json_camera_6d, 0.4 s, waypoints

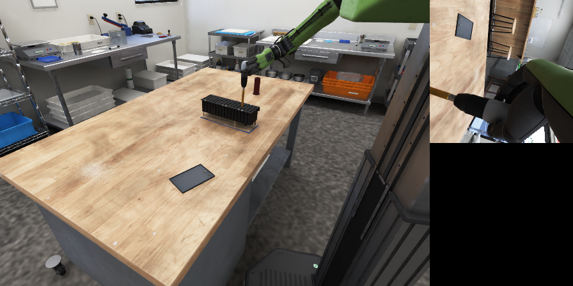R 133 -321 1069, -83 23 51, -35 50 -79, 25, tips 16 26 124, 24 68 125, 6 65 125, -10 43 56. Base. Camera 606, 0 -84 -54
{"arm": {"position": [0.133, -0.321, 1.069], "rotation": [0.439, 0.834, 0.333, -0.345, 0.499, -0.795], "gripper": 0.025, "thumb": [0.016, 0.026, 0.124], "index": [0.024, 0.068, 0.125], "middle": [0.006, 0.065, 0.125], "ring": [-0.010, 0.043, 0.056]}, "base": [0.000, 0.000, 0.000]}

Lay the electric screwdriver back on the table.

{"arm": {"position": [0.133, -0.320, 1.069], "rotation": [0.439, 0.834, 0.334, -0.346, 0.499, -0.794], "gripper": 0.011, "thumb": [0.018, 0.061, 0.110], "index": [0.022, 0.048, 0.119], "middle": [0.005, 0.051, 0.119], "ring": [-0.010, 0.043, 0.056]}, "base": [0.000, 0.000, -0.001]}
